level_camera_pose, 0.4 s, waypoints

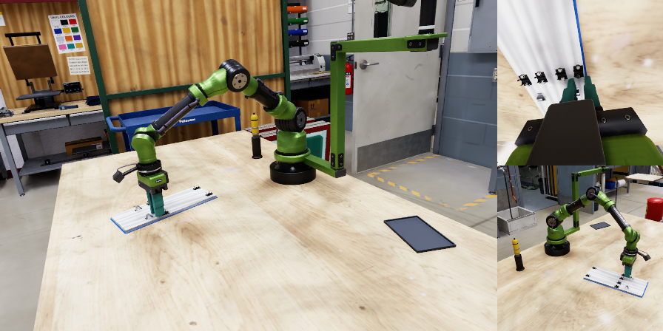R -311 444 919, 0 100 0, 64 0 -76, 18. Camera 473, -3 33 94, 100 8 0
R422611480500600500564500424018

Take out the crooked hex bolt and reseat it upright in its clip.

R422612480500600500564500423018
